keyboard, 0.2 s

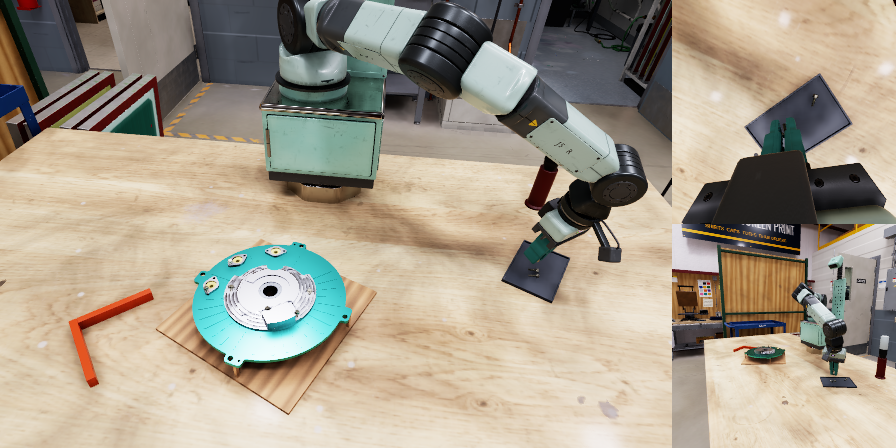R 405 551 613, -15 96 25, 87 0 49, 8. Camera 600, 2 62 78, 100 -3 0

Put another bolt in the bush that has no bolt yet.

> a27 r4 s10 k3 e11 l1 x8
